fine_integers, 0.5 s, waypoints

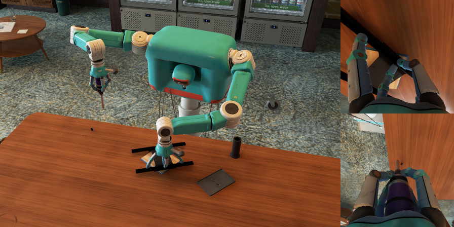R 357 -338 262, -2 0 -100, 78 -62 -1, 23, tips 0 -15 122, 18 0 122, 0 21 122, -18 0 122. L 510 71 41, 0 0 -100, 81 58 0, 4, tips 0 9 123, 79 0 120, 0 -8 124, -79 0 120. Base. Camera 1568 542 1156, -75 -32 -58, -39 92 1
35671,-33823,26195,-28231,-13640,236,2252,0,-1539,12190,1806,0,12174,0,2053,12179,-1799,0,12179,50983,7070,4084,-14348,-27894,-5,362,0,869,12325,7943,0,12002,0,-833,12358,-7944,0,11983,0,0,0

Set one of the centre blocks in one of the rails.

35658,-33814,26303,-28235,-13643,233,727,0,673,10781,-1994,400,8574,100,-1947,8777,1805,400,9177,51009,7089,4054,-14346,-27904,-12,1458,0,1457,12351,8337,0,11806,0,-1441,12385,-8328,0,11791,-1,-1,7
